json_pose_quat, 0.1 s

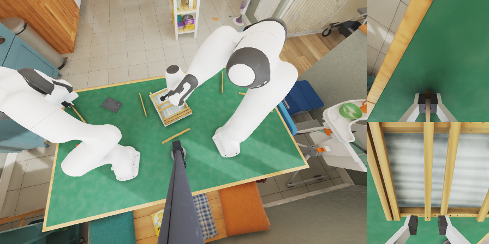R 384 -55 111, -1 1 -100, 96 29 0, 30. L 554 778 21, 0 0 -100, 57 -82 0, 6. Camera -105 -11 887, 35 -7 -93, -21 -98 0
{"right": {"position": [0.384, -0.055, 0.111], "rotation": [0.005, -0.598, -0.802, -0.001], "gripper": 0.030}, "left": {"position": [0.554, 0.778, 0.021], "rotation": [0.001, 0.955, 0.296, -0.001], "gripper": 0.006}}

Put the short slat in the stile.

{"right": {"position": [0.390, -0.045, 0.128], "rotation": [0.028, -0.576, -0.817, -0.010]}, "left": {"position": [0.554, 0.777, 0.042], "rotation": [0.000, 0.955, 0.296, -0.001], "gripper": 0.000}}
